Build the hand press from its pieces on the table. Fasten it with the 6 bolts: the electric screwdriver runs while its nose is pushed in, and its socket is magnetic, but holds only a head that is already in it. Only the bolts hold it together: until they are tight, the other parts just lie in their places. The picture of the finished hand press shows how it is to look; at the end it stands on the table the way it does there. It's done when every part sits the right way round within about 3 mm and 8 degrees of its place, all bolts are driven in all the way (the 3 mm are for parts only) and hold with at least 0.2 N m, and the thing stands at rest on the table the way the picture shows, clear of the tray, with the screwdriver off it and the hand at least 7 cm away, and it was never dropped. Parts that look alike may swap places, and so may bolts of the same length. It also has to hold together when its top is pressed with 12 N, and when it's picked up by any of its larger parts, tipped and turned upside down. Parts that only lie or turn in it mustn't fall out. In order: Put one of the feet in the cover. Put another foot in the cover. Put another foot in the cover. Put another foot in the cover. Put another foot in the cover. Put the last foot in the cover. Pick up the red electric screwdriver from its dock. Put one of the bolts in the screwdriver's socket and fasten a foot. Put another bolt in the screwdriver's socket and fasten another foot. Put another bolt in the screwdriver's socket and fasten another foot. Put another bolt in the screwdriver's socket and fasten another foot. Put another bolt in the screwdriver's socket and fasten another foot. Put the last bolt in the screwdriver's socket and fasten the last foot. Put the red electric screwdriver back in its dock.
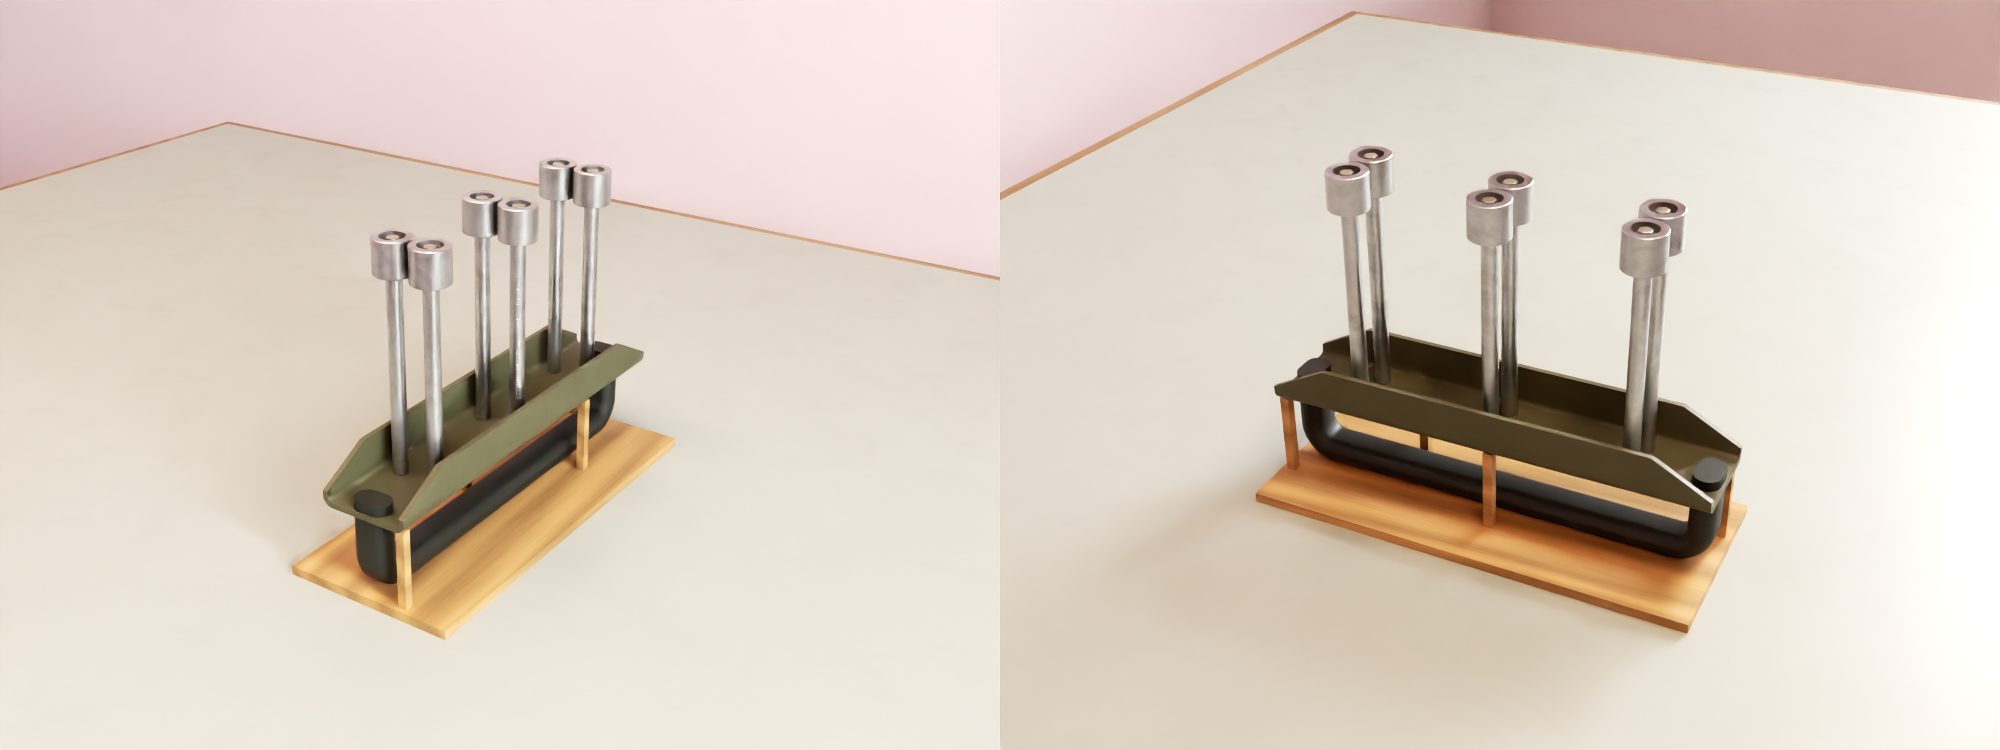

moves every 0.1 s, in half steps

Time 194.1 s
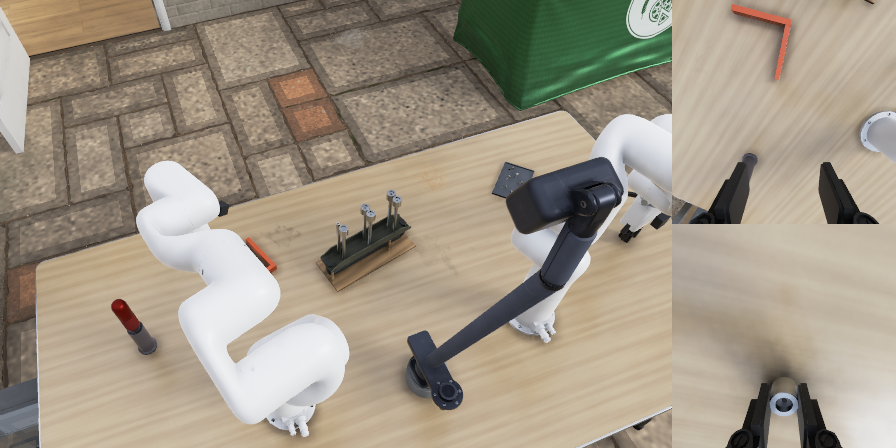C553 R706811469500600500584500554023e643680425 L419750410501600501585499447060e484683325

L402502461500428502500
L400504459498430502500
L404506463498436502500
L402508463500440502500
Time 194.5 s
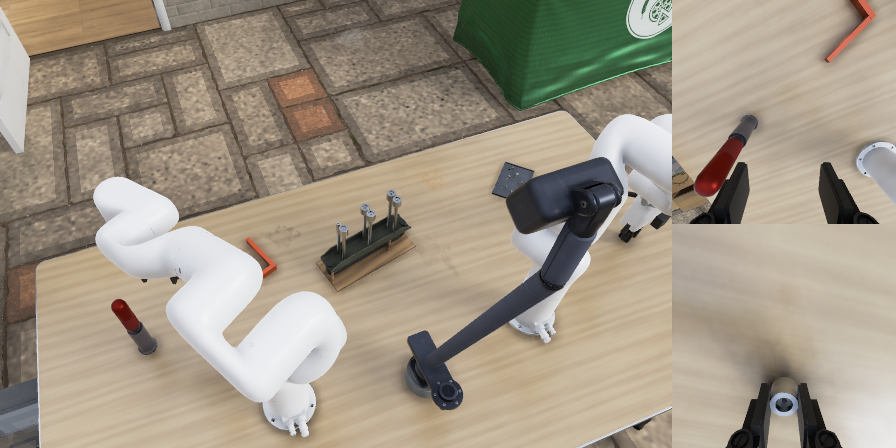C553 R706811469500600500584500554023e643680425 L398750401500600500600500498060e481679335

L404510461500446500500
L416508464500456500500
L431512471500468502500
L447514481500482502500
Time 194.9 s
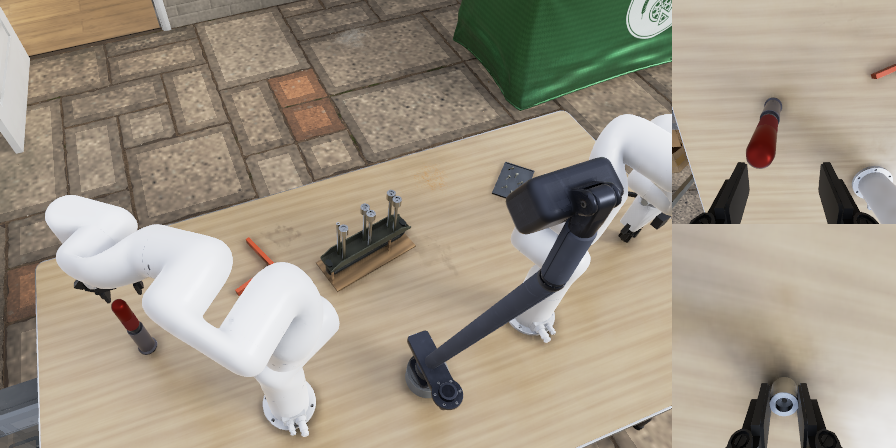C553 R706811469500600500584500554023e643680425 L380752394501600501595499531060e473677344

L463516486
L482510495500500502500
L492504496
hold
